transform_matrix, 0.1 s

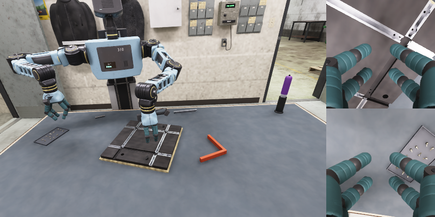R 354 -313 142, 0 1 -100, 0 -100 -1, 22, tips 19 -19 131, 19 19 131, -19 19 131, -19 -19 131. L 584 111 81, 1 1 -100, 100 -2 1, 22, tips 19 19 131, 19 -19 131, -19 -20 131, -19 19 131. Base. Camera 1213 46 548, -87 18 -46, 22 97 -5
right matrix: 1.000 -0.001 -0.001 0.354 -0.001 -1.000 0.007 -0.313 -0.001 -0.007 -1.000 0.142; gripper: 0.022; thumb: 0.019 -0.019 0.131; index: 0.019 0.019 0.131; middle: -0.019 0.019 0.131; ring: -0.019 -0.019 0.131
left matrix: 0.022 1.000 0.011 0.584 1.000 -0.023 0.007 0.111 0.007 0.011 -1.000 0.081; gripper: 0.022; thumb: 0.019 0.019 0.131; index: 0.019 -0.019 0.131; middle: -0.019 -0.020 0.131; ring: -0.019 0.019 0.131
base: 0.000 0.000 0.000

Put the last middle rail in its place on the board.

right matrix: 1.000 -0.001 -0.001 0.353 -0.001 -1.000 0.005 -0.312 -0.001 -0.005 -1.000 0.142; ring: -0.019 -0.020 0.131
left matrix: 0.023 1.000 0.012 0.583 1.000 -0.023 0.005 0.111 0.005 0.012 -1.000 0.081; index: 0.019 -0.020 0.131; ring: -0.019 0.020 0.131
base: 0.001 -0.020 0.030
